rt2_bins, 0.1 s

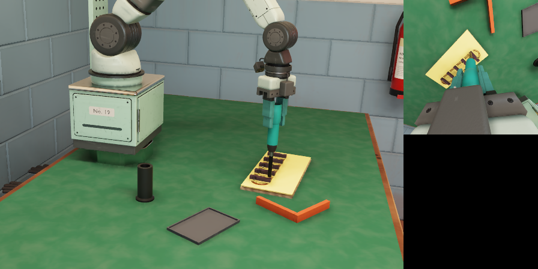R 475 -102 188, 1 -1 -100, -63 -78 0, 34. Camera 577 -1385 552, -21 93 -31, 97 24 4

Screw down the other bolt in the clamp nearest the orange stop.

0 126 130 128 128 128 128 254
